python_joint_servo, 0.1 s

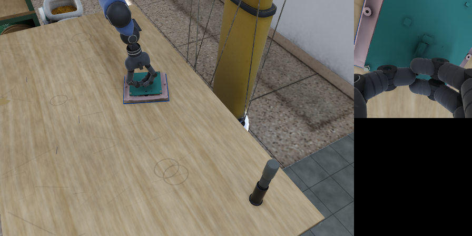R joints 74 7 -109 95 -67 -12 -1, 559 150 825, -11 6 -99, -99 3 12, 0, tips 0 -8 158, 15 6 159, -15 6 159. Torso joints 893. Base. Camera 895 1080 1696, -32 -58 -75, -88 48 1
arm.servo_j([1.283, 0.126, -1.908, 1.662, -1.170, -0.208, -0.019])
arm.gripper.move(0.000)
arm.move_thumb(0.000, -0.008, 0.158)
arm.move_index(0.015, 0.006, 0.159)
arm.move_middle(-0.015, 0.006, 0.159)
torso.move(0.893)
base.move(0.000, 0.000, 0.000)

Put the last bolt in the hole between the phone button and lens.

arm.servo_j([1.322, 0.097, -1.955, 1.653, -1.157, -0.152, -0.269])
arm.move_thumb(0.000, -0.006, 0.156)
arm.move_index(0.015, 0.005, 0.158)
arm.move_middle(-0.015, 0.004, 0.158)
torso.move(0.892)
